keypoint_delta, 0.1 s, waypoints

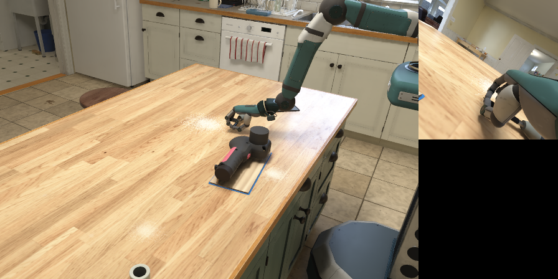R 115 641 1287, -46 89 -4, -84 -42 36, 0, tips 18 39 106, 20 52 108, 7 45 63. Base. Camera 653, 2 47 88, 100 -4 0

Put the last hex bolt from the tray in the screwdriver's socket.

R502501500496498500496497500t500503498i500496497m500500500
